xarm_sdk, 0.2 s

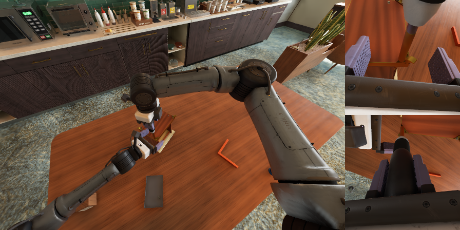R 496 -73 357, 0 1 -100, 73 -69 0, 34. L 499 -64 211, 39 -88 -26, -92 -40 -1, 94. Base. Head -27 54. Camera 225 -33 763, 52 -27 -81, -45 -89 0
right.set_servo_cartesian([496.1, -73.2, 357.4, -179.9, -0.3, 46.7])
right.set_gripper_position(308)
left.set_servo_cartesian([499.2, -63.5, 211.1, -178.6, -74.9, -67.6])
left.set_gripper_position(850)
base.move(0.0, 0.0, 0.0)
head.move(-27.0, 53.9)

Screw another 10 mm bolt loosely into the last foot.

right.set_servo_cartesian([493.9, -72.9, 358.4, -179.9, -0.7, 46.7])
right.set_gripper_position(0)
left.set_servo_cartesian([499.0, -63.2, 210.3, -179.9, -74.8, -66.3])
base.move(0.1, 0.0, 0.0)
head.move(-27.1, 53.9)
